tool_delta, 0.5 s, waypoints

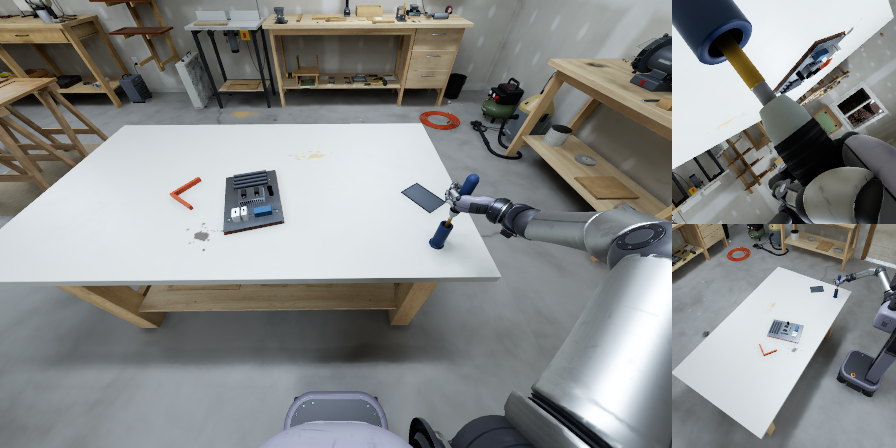R 347 444 505, -1 10 100, -98 18 -3, 0, tips 14 55 98, 18 60 105, 4 32 102, -10 44 100. Base. Head 0 50. Camera 1404, 0 76 65, 100 0 0

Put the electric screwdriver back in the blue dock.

R545509503500501500500t502512492i500494499m501496497r500501501 B500500500
